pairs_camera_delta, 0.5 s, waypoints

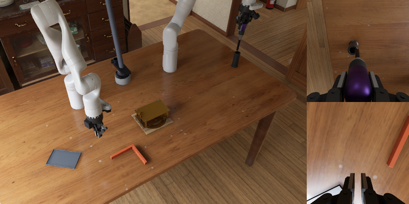R -268 149 1398, 1 73 69, 79 42 -45, 10. L 552 -470 1772, -1 73 68, -87 33 -37, 34. Camera 1194, 0 -72 -69

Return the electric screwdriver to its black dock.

R: position x=+0 y=+0 z=+0 | L: position x=+12 y=-5 z=+19 rotation rx=+0.3 ry=+1.0 rz=+0.6 grip=-34
